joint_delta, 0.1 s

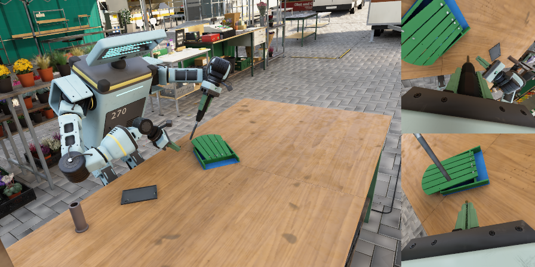R joints 78 37 -64 125 -126 65 26, 444 -19 869, 28 61 -74, 80 -57 -16, 2. L joints 109 38 -63 93 -69 95 58, 501 134 1022, -22 -47 -85, 6 -88 47, 32. Torso joints 390. Base. Camera 1285 -902 1484, -56 72 -41, 81 58 -9

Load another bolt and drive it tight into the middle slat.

R497474482489457449423498 L500500501500501500500468 B500500500
